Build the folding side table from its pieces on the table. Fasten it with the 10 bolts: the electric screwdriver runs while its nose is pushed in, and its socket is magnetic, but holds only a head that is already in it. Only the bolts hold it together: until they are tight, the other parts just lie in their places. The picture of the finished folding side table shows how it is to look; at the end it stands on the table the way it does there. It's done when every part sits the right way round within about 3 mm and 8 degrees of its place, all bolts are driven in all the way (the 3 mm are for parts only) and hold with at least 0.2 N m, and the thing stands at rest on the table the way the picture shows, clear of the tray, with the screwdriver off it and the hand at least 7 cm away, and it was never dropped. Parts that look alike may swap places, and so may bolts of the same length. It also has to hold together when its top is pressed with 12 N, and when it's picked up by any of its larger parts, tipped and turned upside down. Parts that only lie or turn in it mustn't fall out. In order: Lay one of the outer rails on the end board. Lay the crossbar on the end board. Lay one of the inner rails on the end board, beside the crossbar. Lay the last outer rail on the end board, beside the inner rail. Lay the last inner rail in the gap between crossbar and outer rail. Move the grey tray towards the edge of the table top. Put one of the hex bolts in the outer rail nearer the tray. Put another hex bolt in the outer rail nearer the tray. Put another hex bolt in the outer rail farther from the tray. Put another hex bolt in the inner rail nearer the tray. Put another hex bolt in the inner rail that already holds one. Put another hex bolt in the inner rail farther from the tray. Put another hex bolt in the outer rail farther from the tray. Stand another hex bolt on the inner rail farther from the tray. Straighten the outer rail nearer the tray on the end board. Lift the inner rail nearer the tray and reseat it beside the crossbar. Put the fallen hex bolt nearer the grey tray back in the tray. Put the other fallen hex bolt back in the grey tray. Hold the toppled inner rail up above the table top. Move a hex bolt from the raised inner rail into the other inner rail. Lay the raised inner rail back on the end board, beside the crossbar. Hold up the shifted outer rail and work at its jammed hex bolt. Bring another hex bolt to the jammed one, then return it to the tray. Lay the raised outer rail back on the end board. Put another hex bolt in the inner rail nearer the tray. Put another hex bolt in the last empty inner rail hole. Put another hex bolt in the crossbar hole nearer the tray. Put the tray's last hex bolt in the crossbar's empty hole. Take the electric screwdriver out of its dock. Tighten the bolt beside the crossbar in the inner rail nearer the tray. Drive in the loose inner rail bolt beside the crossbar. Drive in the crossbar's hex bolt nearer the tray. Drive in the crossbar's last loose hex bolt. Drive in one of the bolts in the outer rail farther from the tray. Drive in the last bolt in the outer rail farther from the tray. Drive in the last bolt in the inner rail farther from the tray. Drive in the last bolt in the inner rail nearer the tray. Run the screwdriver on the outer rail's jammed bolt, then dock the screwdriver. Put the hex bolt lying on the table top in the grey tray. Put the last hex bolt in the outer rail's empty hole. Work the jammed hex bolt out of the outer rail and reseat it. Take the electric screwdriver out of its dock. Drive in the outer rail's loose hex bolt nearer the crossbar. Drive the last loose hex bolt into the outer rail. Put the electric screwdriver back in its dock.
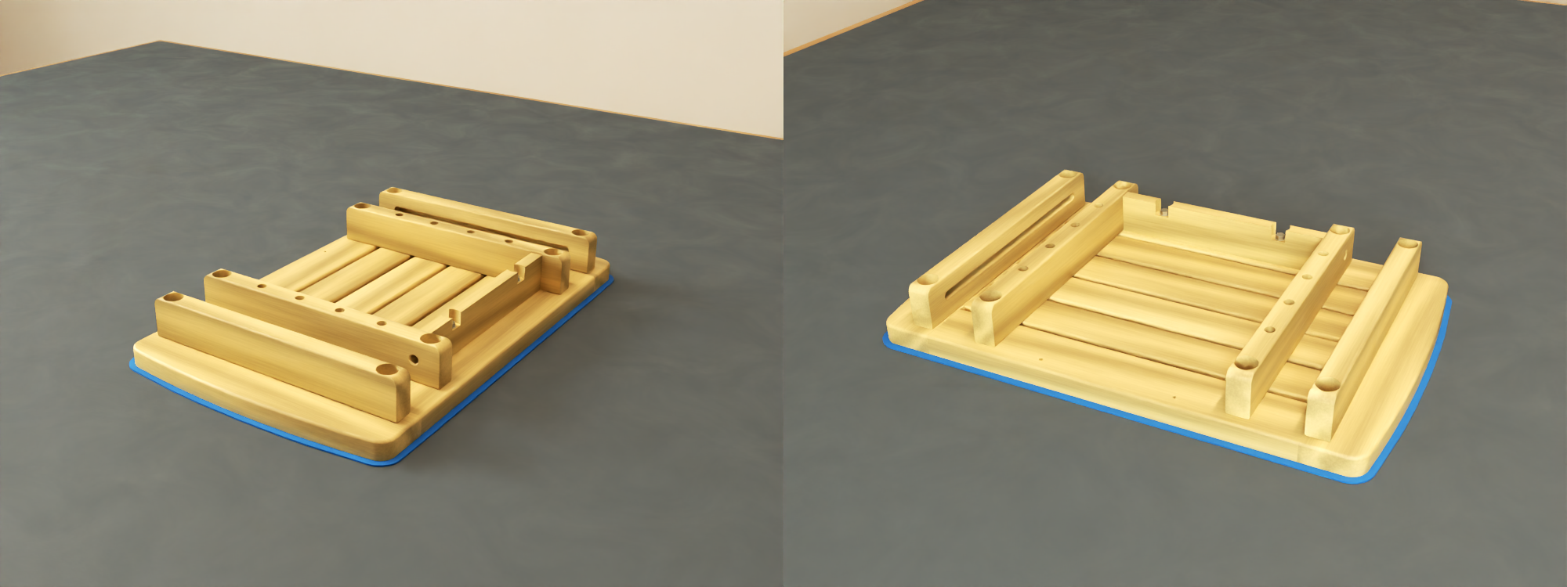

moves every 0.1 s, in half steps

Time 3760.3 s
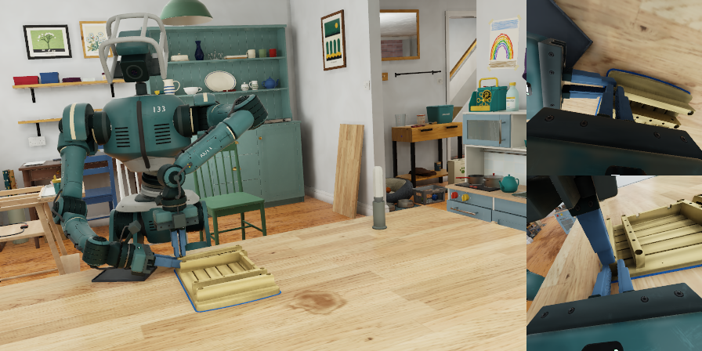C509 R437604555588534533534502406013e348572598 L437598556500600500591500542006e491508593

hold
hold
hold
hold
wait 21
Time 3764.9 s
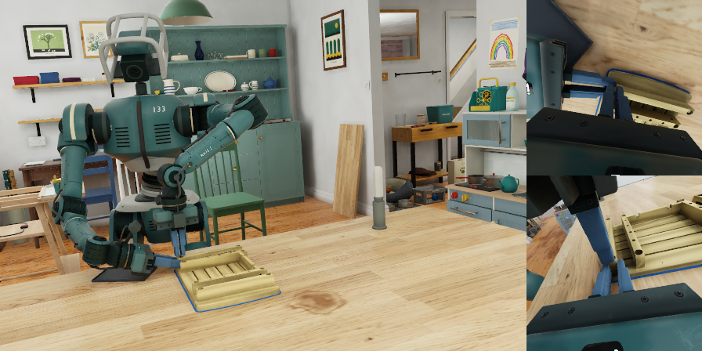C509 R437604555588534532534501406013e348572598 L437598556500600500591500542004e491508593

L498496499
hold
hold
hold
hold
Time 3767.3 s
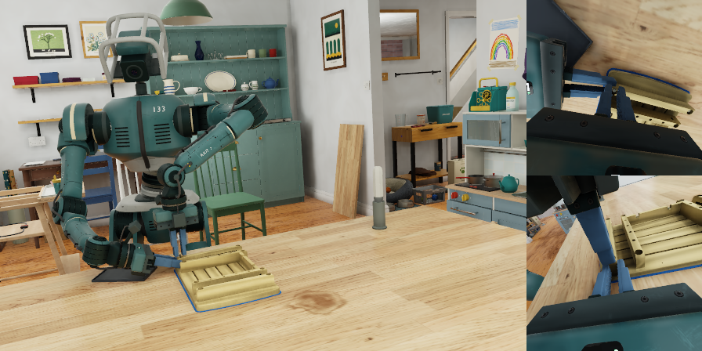C509 R437604555588534532534501406013e348572598 L437598556500600500591500542010e491507593

L501506498
L500506500
L500506500
hold
hold
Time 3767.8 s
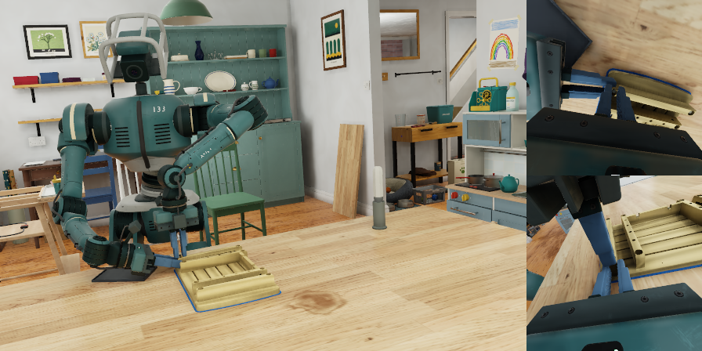C509 R437604555588534532534501406013e348572598 L437599556500600500591500542010e491508593

hold
L501504498500500500490
hold
hold
hold
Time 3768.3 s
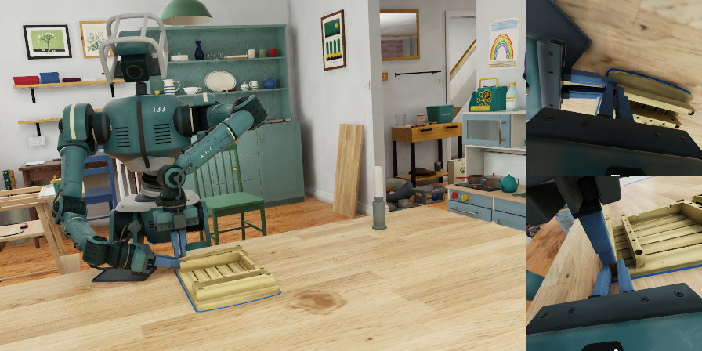C509 R437604555588534532534501406013e348572598 L437599556501600500591500542006e491508593

hold
hold
hold
hold
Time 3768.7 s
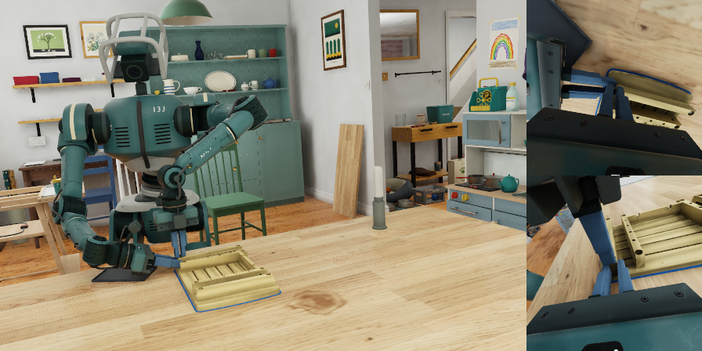C509 R437604555588534532534501406013e348572598 L437599556501600500591500542006e491508593

hold
hold
hold
hold
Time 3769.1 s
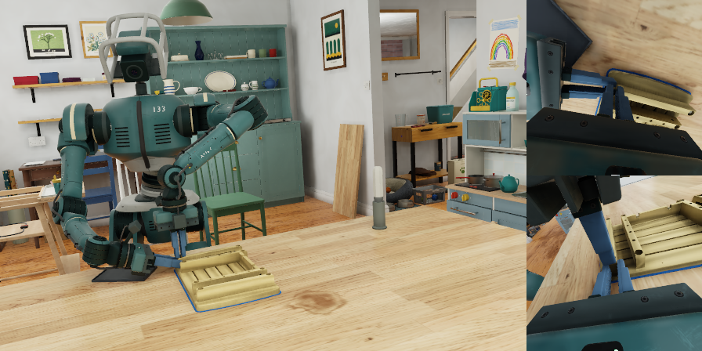C509 R437604555588534532534501406013e348572598 L437599556500600500591500542006e491508593

hold
hold
hold
R499514502 L501502498
hold
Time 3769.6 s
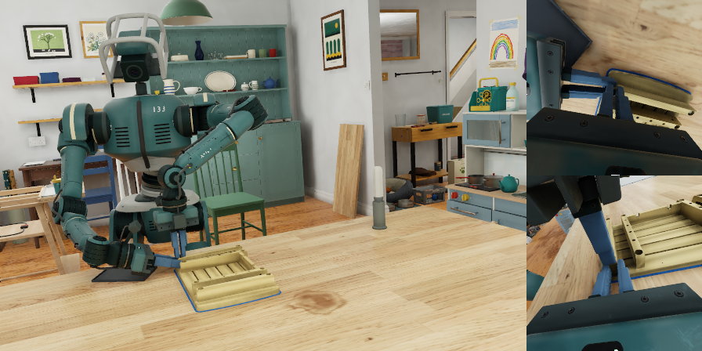C509 R437604555588534532534501406013e348572598 L437599556501600500591500542006e491508593

R499516502 L500500500
hold
L500498500
L500496500
L500494500
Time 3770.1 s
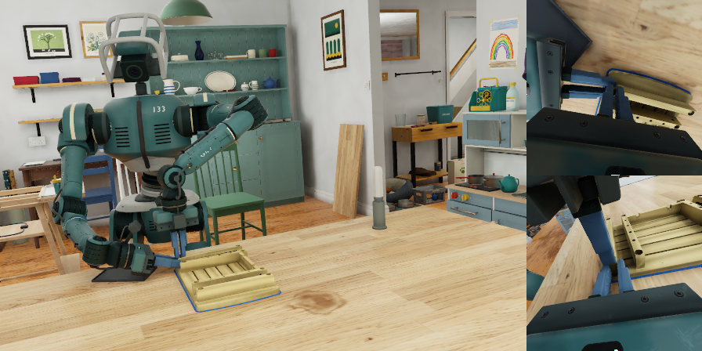C509 R437604555588534533534501406013e348572598 L437599556501600500591500542006e491508593

hold
hold
hold
hold
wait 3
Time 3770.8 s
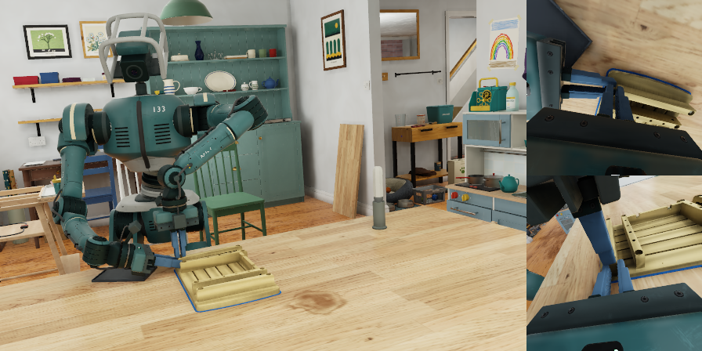C509 R437604555588534533534501406013e348572598 L437599556501600500591500542006e491508593

hold
hold
hold
hold
R498514503 L498494499
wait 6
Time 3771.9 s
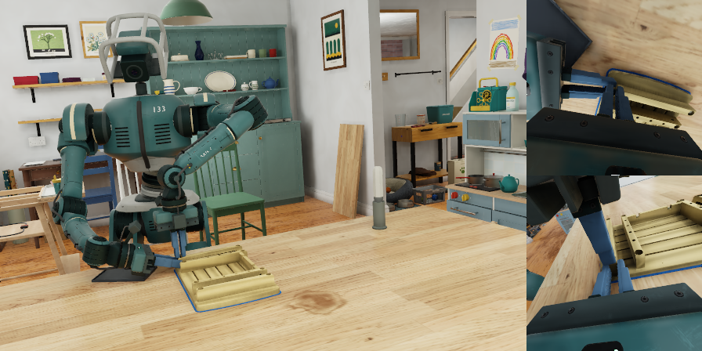C509 R437604555588534533534502406013e348572598 L437599556501600500591499542006e491508593

hold
hold
hold
hold
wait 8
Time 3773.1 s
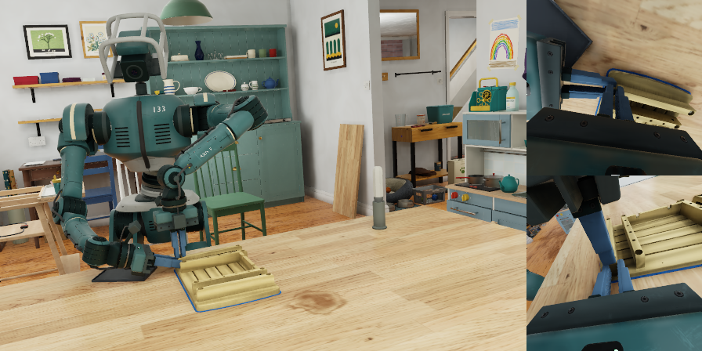C509 R437604555588534533534502406013e348572598 L437599556501600500591499542006e491508593

hold
hold
hold
hold
hold
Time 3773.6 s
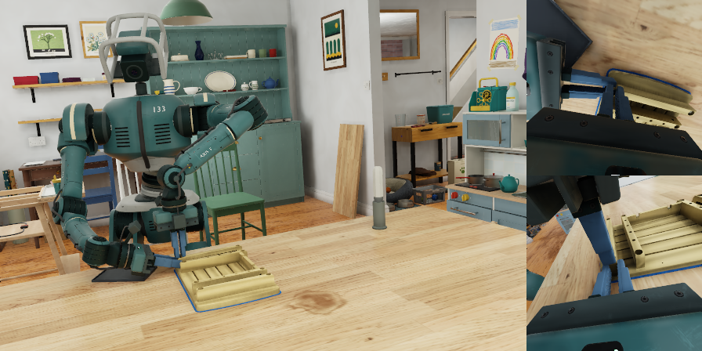C509 R437604555588534533534502406013e348572598 L437599556501600500591499542006e491508593

hold
hold
hold
hold
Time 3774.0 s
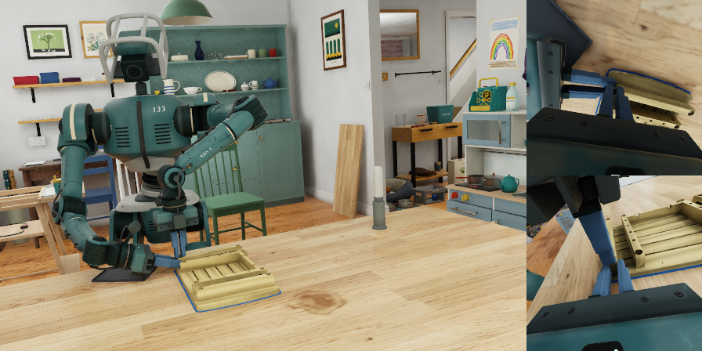C509 R437604555588534533534502406013e348572598 L437599556501600500591499542006e491508593

hold
hold
hold
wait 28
R499514502
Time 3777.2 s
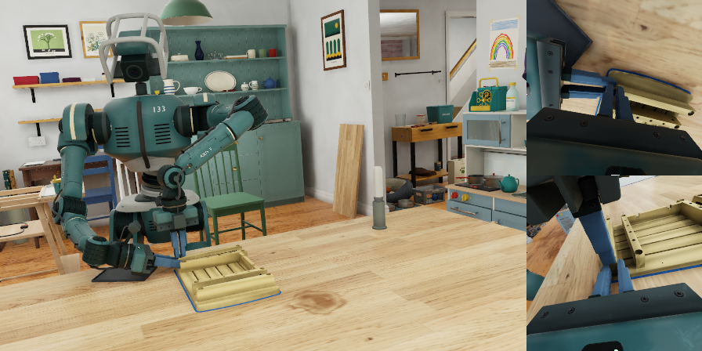C509 R437604555588534533534502406013e348572598 L437599556501600500591499542006e491508593

hold
hold
hold
hold
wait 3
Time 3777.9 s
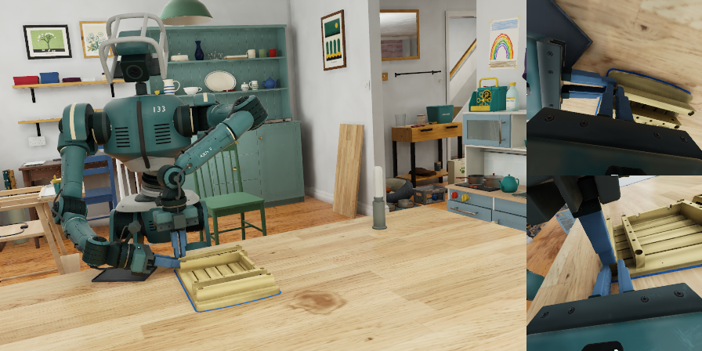C509 R437604555588533533534502406013e348572598 L437599556501600500591499542006e491508593

hold
hold
hold
hold
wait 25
